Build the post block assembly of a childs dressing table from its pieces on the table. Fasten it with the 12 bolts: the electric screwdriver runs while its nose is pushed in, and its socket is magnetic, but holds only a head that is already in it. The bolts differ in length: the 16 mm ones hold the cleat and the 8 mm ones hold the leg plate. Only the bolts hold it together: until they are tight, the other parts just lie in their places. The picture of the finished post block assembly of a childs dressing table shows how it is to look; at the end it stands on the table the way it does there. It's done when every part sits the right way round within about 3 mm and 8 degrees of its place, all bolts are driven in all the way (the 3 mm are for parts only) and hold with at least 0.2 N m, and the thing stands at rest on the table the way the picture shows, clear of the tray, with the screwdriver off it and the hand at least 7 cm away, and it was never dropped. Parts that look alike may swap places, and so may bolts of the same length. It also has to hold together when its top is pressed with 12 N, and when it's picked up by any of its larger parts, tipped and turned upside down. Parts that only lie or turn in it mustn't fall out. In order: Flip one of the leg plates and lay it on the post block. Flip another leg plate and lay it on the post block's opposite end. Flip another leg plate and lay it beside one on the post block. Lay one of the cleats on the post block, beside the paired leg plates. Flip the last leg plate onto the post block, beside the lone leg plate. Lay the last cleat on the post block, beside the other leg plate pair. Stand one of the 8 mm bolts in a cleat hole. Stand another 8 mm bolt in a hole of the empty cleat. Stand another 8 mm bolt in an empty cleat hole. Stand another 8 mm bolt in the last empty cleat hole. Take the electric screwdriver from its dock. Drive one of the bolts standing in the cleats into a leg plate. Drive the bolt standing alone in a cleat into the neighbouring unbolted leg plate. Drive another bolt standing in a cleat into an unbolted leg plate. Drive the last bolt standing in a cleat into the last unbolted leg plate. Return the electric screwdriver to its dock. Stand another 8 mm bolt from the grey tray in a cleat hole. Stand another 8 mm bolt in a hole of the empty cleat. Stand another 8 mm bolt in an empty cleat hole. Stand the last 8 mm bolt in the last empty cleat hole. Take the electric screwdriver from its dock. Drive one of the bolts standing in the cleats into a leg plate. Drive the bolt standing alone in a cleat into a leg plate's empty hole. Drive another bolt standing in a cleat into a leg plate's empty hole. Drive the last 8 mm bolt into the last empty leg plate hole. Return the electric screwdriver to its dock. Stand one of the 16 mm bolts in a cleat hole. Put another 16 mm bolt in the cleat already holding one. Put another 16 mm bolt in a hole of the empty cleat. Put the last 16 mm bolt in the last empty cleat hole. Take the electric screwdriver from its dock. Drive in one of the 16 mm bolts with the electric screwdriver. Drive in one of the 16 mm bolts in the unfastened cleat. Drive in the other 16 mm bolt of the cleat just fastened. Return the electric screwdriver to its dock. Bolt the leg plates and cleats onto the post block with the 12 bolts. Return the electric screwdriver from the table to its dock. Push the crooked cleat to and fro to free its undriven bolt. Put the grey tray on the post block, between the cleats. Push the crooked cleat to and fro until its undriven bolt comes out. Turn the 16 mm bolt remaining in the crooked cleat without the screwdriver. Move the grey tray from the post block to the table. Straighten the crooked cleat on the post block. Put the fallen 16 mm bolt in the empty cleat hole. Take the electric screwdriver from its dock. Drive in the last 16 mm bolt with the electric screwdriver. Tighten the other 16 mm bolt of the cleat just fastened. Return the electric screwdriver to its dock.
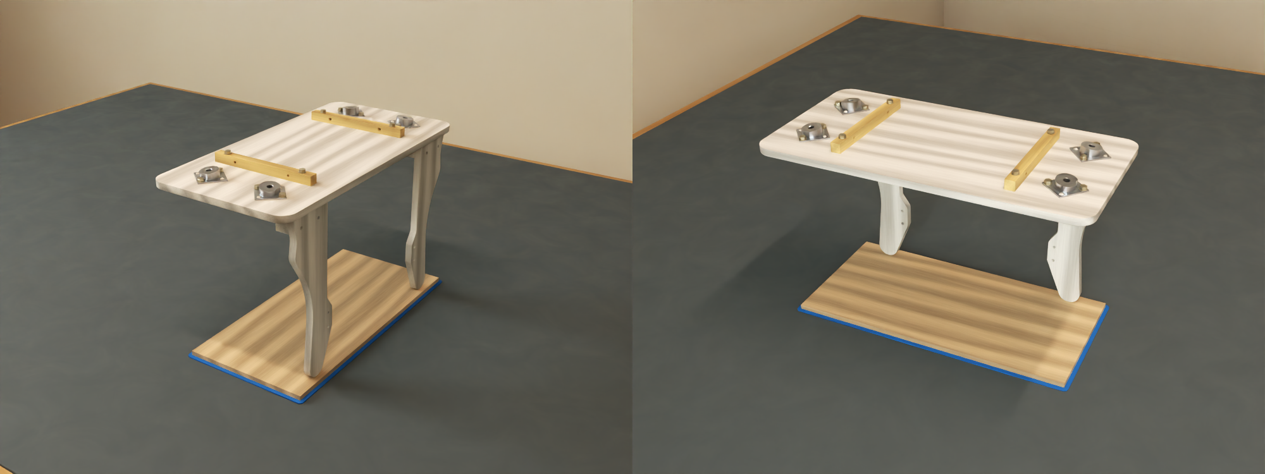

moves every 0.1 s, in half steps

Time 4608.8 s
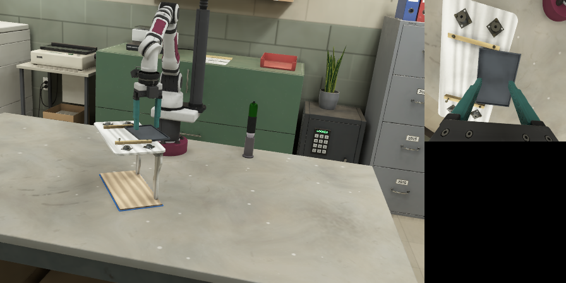C519 R456613610500600501581499559060

R500496500500412500460
R500500500500392500460
R500500500500388500460
R500500500500388500460
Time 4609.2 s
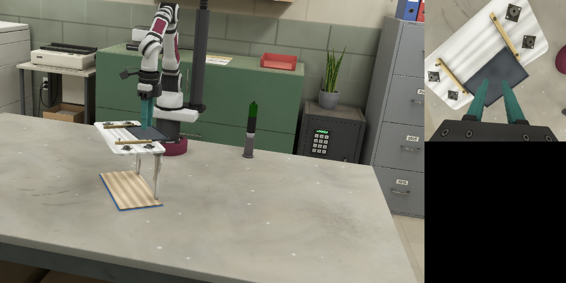C519 R456613610500600501527499596030

R496500495500394500470
R485498466500422500500
R474498437500452500500
R466500421499468498500
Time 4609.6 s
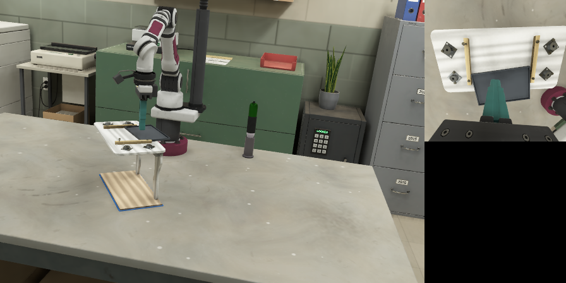C519 R452612601499600502467498594000

R465502419497472500500
R464502417498474501500
R465502416498474501500
R467502415496472501500
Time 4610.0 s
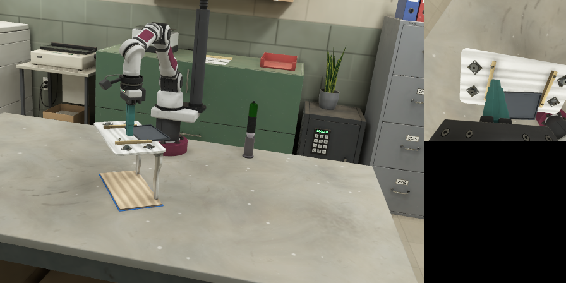C519 R445613584499600503449498586000

R469500421496474501500
R480500450497484500500
R492504479
R496510495
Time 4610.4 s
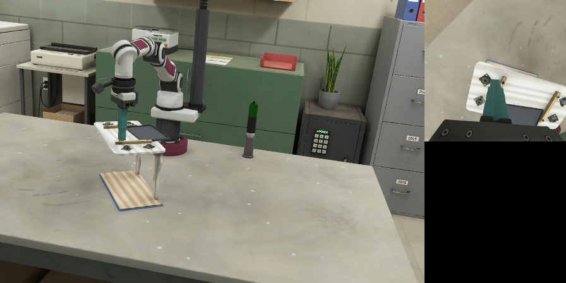C519 R442613575500600502440499580000

R499516498
R500516500
R500514500498500501500
R498512501
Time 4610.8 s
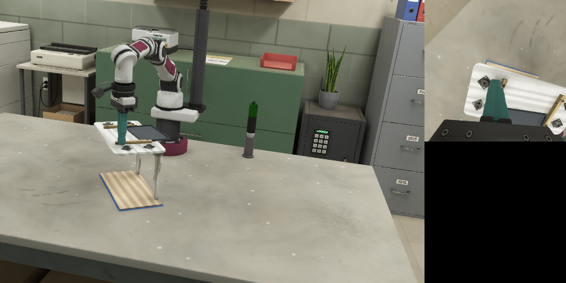C519 R442616575499600501440499580000

R500508500
hold
R500502500
hold
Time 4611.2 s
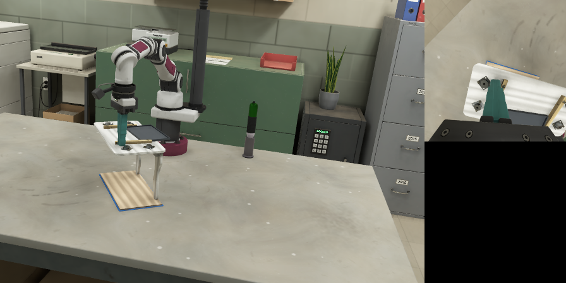C519 R442617575499600500440499580000

hold
hold
hold
hold
